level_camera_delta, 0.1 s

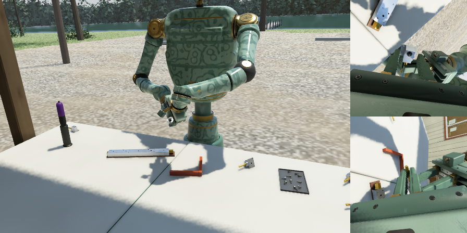R -1 451 1163, 40 39 -83, 10 -92 -38, 7. L -31 440 1128, -23 73 65, -34 -68 65, 38. Base. Camera 618, -1 35 94, 100 4 0

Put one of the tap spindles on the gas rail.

R500500500500500500493 L498507507500500500500
